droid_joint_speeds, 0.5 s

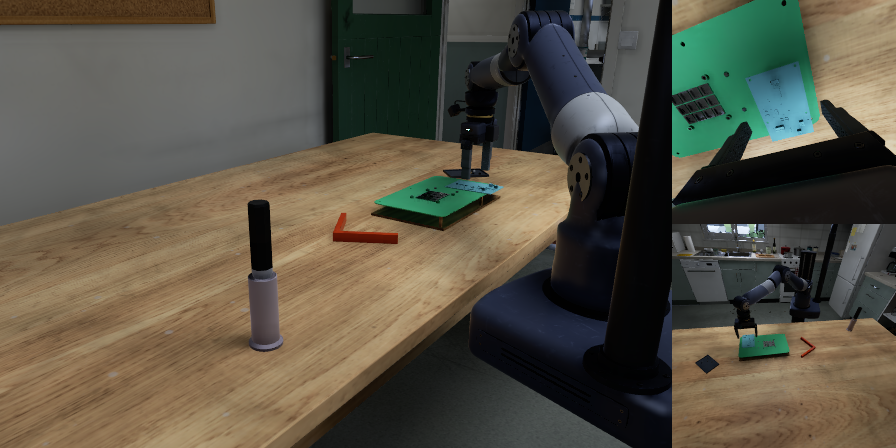R joints 32 68 32 0 80 -50, 614 -346 78, 0 0 -100, 30 -95 0, 102. Torso joints 430. Base. Camera -328 726 417, 78 -54 -33, -57 -82 -1

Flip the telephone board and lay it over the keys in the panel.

[-0.01, 0.05, -0.03, 0.00, -0.02, 0.01, 0.18, 0.000, 0.000, 0.000, 0.000]
